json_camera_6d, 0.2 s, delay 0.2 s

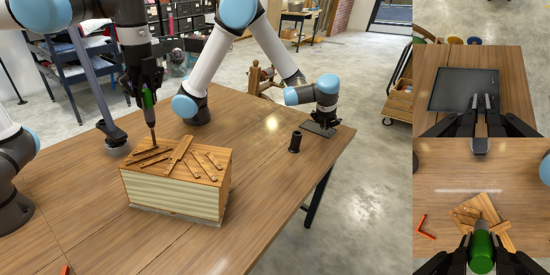R -168 -110 656, 3 83 56, 70 -42 58, 31. L 540 -56 1061, 36 50 79, 73 37 -57, 10. Camera 619, -3 -82 -57
{"right": {"position": [-0.168, -0.110, 0.656], "rotation": [-0.718, -0.373, 0.588, 0.696, -0.424, 0.580], "gripper": 0.031}, "left": {"position": [0.540, -0.056, 1.061], "rotation": [0.579, -0.780, 0.236, 0.733, 0.372, -0.569], "gripper": 0.010}}

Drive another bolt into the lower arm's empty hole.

{"right": {"position": [-0.168, -0.108, 0.657], "rotation": [-0.717, -0.374, 0.588, 0.696, -0.424, 0.580], "gripper": 0.021}, "left": {"position": [0.540, -0.056, 1.061], "rotation": [0.579, -0.780, 0.236, 0.733, 0.372, -0.569], "gripper": 0.010}}
